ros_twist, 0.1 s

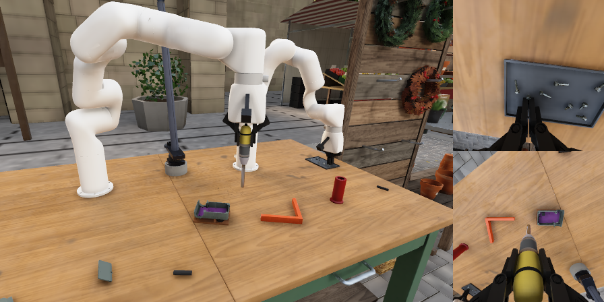R 446 106 280, -1 0 -100, -49 -87 0, 31. L 189 752 28, 6 2 -100, -99 -15 -7, 2. Camera 1054 -230 480, -86 39 -33, 41 91 3

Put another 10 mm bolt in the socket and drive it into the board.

right_twist: {linear: {x: -0.009, y: -0.001, z: 0.000}, angular: {x: 0.00, y: 0.00, z: 0.00}}
right_gripper: {position: 0.000}
left_twist: {linear: {x: 0.014, y: -0.012, z: 0.083}, angular: {x: -0.03, y: 0.01, z: -0.09}}
left_gripper: {position: 0.000}
